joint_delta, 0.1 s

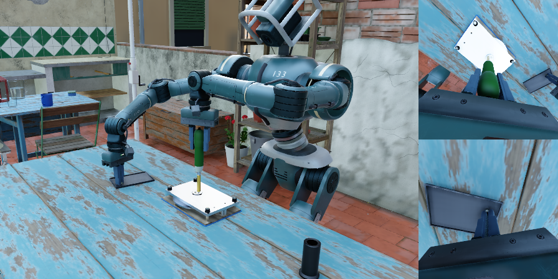R joints 75 44 -92 71 -96 75 -79, 542 -313 15, 0 0 -100, 96 28 0, 3. L joints 93 14 -86 98 -87 94 -66, 407 -12 198, 2 0 -100, 49 -87 1, 34. Torso joints 349. Base. Camera 1112 856 567, -62 -72 -30, -76 65 1

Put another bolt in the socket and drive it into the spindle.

R500499500499500500499497 L497495495497496500501466
